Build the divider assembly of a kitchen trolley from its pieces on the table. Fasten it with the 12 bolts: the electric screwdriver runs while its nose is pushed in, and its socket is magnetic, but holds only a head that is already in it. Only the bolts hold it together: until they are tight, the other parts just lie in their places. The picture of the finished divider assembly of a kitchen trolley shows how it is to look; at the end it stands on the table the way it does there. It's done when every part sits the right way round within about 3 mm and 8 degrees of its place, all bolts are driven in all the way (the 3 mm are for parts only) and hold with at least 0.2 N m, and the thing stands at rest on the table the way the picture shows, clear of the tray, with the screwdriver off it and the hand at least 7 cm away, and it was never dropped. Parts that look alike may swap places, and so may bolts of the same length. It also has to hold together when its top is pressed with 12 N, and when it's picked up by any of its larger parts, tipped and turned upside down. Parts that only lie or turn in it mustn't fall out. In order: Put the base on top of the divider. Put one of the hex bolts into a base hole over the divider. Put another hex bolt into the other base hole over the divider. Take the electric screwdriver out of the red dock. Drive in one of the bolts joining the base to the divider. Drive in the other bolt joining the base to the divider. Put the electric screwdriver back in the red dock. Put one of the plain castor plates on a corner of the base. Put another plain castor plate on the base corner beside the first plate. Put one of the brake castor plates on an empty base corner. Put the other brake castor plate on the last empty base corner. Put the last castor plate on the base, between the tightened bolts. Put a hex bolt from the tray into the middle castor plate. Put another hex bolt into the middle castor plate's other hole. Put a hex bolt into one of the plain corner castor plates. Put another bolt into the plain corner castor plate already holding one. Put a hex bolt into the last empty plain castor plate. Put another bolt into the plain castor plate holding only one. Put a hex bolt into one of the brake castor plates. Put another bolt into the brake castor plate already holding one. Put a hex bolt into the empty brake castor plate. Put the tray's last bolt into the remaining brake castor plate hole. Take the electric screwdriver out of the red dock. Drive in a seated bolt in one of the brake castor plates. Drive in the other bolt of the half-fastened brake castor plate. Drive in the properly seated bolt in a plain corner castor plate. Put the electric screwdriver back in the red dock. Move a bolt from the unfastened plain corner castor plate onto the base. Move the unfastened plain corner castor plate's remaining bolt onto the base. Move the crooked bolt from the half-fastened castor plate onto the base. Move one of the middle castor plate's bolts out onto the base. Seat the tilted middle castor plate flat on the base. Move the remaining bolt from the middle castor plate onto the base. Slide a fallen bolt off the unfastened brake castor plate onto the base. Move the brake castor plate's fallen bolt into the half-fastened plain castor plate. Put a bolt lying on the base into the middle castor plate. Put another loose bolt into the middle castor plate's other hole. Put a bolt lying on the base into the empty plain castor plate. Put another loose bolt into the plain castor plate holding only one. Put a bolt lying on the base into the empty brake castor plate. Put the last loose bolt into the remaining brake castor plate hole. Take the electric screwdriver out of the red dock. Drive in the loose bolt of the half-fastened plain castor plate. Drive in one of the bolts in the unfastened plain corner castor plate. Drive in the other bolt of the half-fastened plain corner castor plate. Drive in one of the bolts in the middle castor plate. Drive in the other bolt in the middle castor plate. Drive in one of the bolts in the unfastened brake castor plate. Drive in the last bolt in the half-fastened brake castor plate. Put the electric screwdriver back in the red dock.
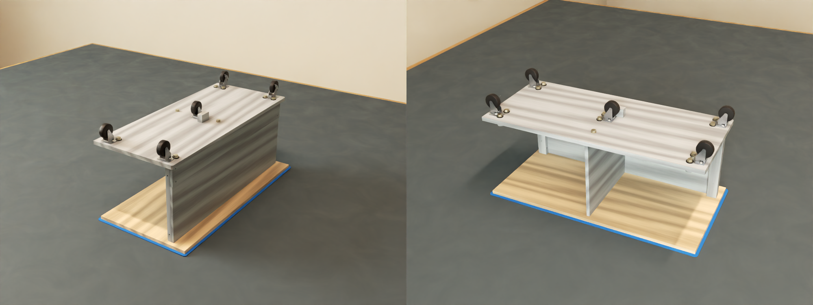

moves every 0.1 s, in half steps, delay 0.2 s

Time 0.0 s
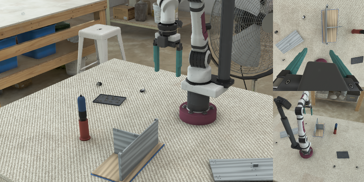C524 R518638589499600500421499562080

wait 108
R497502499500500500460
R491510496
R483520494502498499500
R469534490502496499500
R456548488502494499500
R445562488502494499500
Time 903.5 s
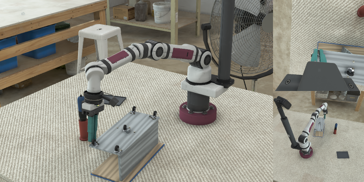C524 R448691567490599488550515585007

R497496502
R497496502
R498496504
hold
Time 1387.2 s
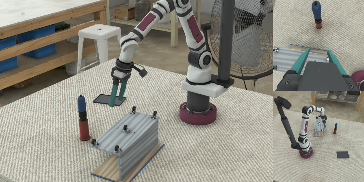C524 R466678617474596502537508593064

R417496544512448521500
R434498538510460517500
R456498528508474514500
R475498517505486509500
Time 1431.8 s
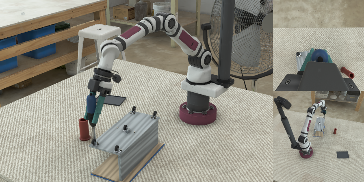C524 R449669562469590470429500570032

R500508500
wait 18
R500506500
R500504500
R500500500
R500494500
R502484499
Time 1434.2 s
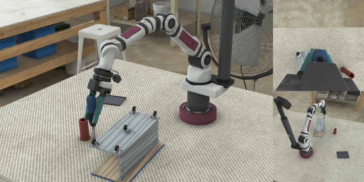C524 R449669562469590470429500570032

R503472498
R507464496
R510468494
R513476490
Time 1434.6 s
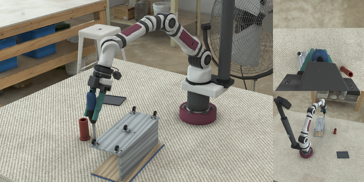C524 R449665562470590470429500571032

R512486493
R509492495
hold
hold
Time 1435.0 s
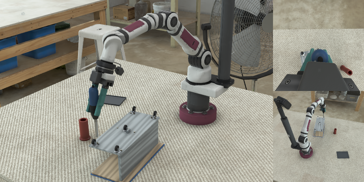C524 R452661561469590470429500571032

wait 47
R500500500
R499504498501500497500
R497506499501500495500
R495508499501500495500
R494508497502500496500
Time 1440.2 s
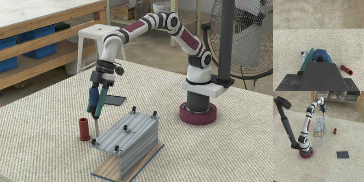C524 R452661560470591470429500571032

R495510499502500496500
R497510499
R497510499501500497500
R497510499
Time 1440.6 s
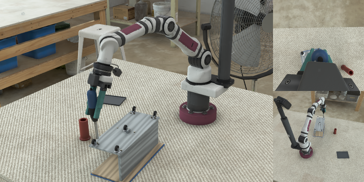C524 R451663560474592472429501571032

R497510499501500497500
R499508498
R499506498
R500504500
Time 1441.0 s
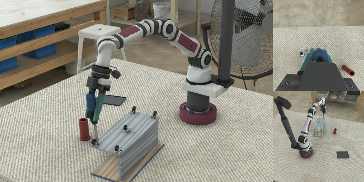C524 R450666560476593472429502571032

R500504500
R500506500
hold
R500508500
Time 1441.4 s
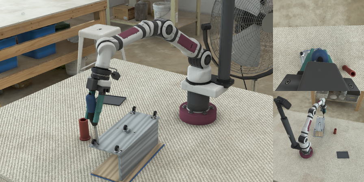C524 R450667560476593472429503571032

hold
hold
R501506502
R501508502
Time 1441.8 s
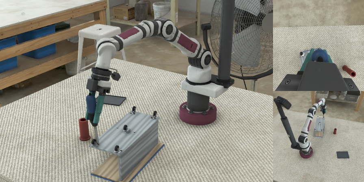C524 R450667560476593472429503571032

hold
R500508500502500499500
hold
hold
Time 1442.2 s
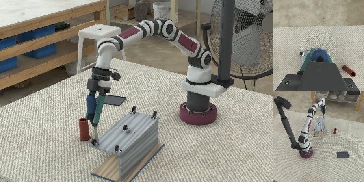C524 R450667560475593472429503571032

R501506502499500503500
R504506502
R504506502499500503500
R504506502499500503500
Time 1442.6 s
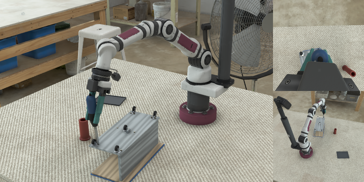C524 R450668560475593472429502571032

R503504501499500503500
R503506501499500503500
R503506501499500503500
R503506501499500503500
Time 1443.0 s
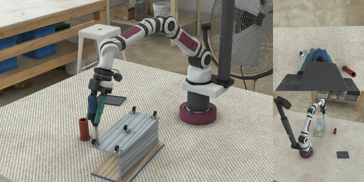C524 R451668560473592471429501571032

R503506501499500503500
R503506501499500503500
hold
R500506500
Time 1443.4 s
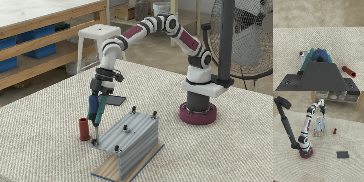C524 R451668560471591470429500571032

hold
hold
hold
hold
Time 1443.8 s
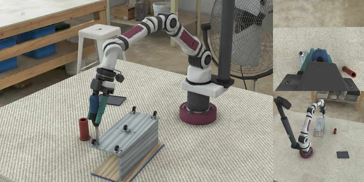C524 R452668561470591470429500570032

hold
R500508500
hold
hold
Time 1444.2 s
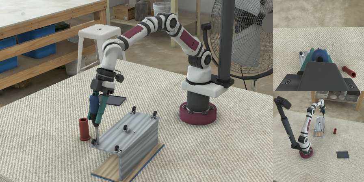C524 R452668561470591470429500570032

hold
hold
hold
R500508500
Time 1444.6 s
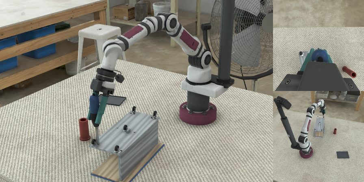C524 R452668561470591470429500570032

hold
hold
hold
hold
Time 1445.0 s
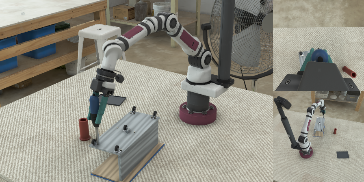C524 R452668561470591470429500571032

hold
hold
hold
hold
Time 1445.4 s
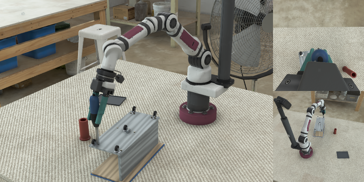C524 R452669561470591470429500571032

R500508500
hold
R500506500499500503500
hold
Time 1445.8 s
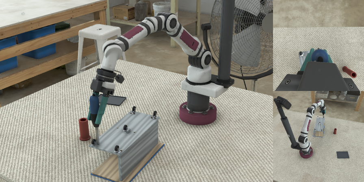C524 R452669561470591470429500571032

R500506500500500500500
hold
hold
R500506500
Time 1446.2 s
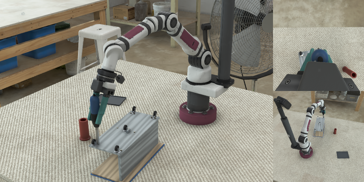C524 R452669561470590470429500570032

hold
hold
hold
hold
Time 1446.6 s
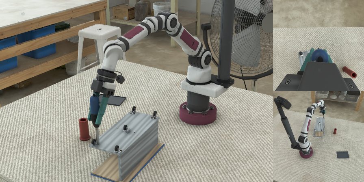C524 R452669561470590470429500571032

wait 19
R500504500
R500500500
R500494500
R501486502
R505470504
R513458511
R526460524
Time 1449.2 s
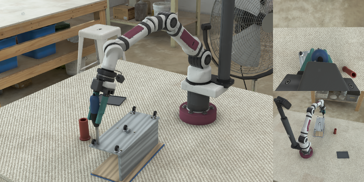C524 R452668561470590470429500571032

R540464542
R556474558
R568486569502502499500
R572494572
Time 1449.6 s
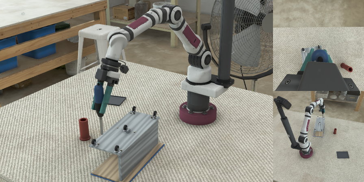C524 R457660566469590469429500571032

R570500568
R557508555
R541512539
R523512524
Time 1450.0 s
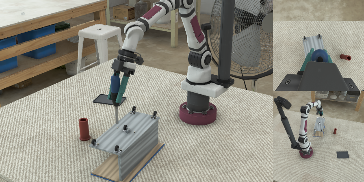C524 R471658580468590469430500571032

R510508513
R502504503
hold
hold
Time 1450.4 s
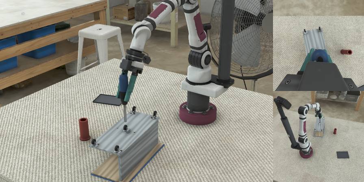C524 R476660586469590470430500571032

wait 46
R503500501
R505502497
R507502496
R509504495
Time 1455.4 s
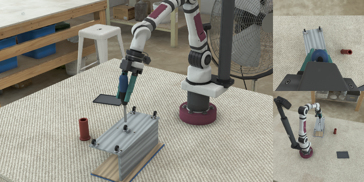C524 R476661586469590470430500571032

R509504495
R509506495501500497500
R507506496
R503508498
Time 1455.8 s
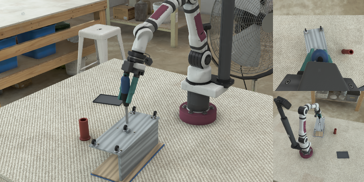C524 R478662585469590470430500571032

R502510499
R500510500
R500508500
R500508500
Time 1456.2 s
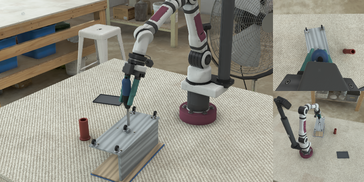C524 R479664585470591470430500571032

R500508500
R498508501
R498506501
R500504500
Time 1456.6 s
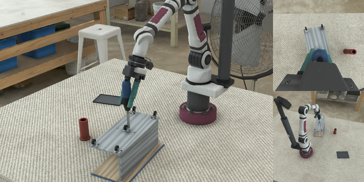C524 R479666584470591470430500571032

R501504502
R503506501
hold
R501506502
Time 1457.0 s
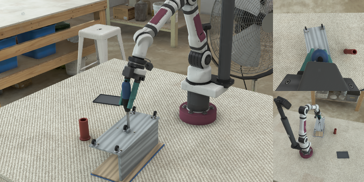C524 R479667585470591470430500571032

hold
hold
hold
hold
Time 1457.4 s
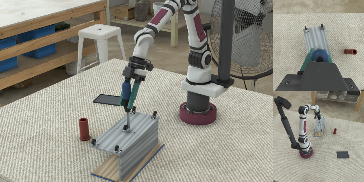C524 R479667585470590470430500571032

hold
R500506500
hold
R501506502
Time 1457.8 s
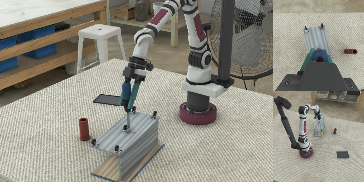C524 R479667585471591470430501571032

hold
hold
R500506500501500502500
hold
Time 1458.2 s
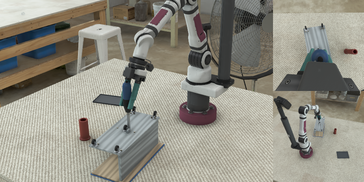C524 R479668585470591470430501571032

R500506500
hold
R500506500
hold
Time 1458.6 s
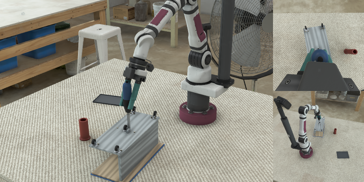C524 R479668585470591470430500571032

R500506500
hold
hold
hold
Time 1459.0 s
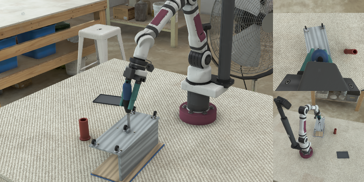C524 R479668585470590470430500571032

R500506500
hold
hold
R500506500
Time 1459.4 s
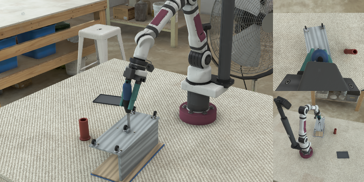C524 R479668585470590470430500571032

hold
R500508500
hold
hold
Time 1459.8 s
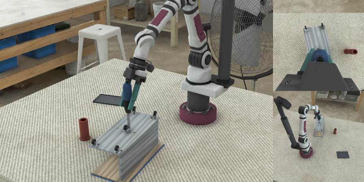C524 R479668585470590470430500571032

hold
hold
hold
hold
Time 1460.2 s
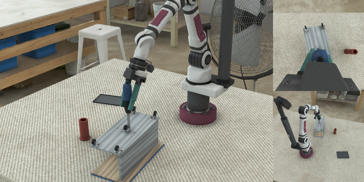C524 R479668585470590470430500571032

hold
R500506500
hold
hold
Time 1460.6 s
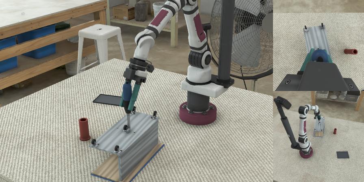C524 R479669585470590470430500571032

R500506500
hold
R501506502
hold
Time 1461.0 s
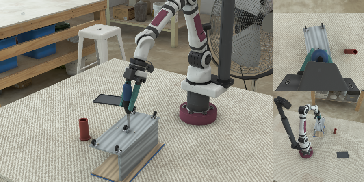C524 R479669585470590470430500571032

hold
R500506500
hold
hold
